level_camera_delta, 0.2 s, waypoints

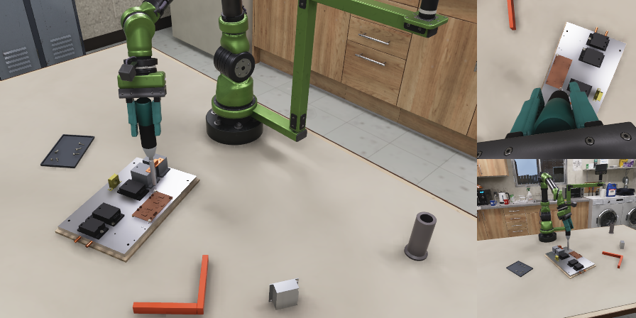R -203 550 859, 2 94 -35, -100 -1 -7, 38. Camera 757, 0 59 81, 100 0 0

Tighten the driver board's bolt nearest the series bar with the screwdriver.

R500511498500500500463
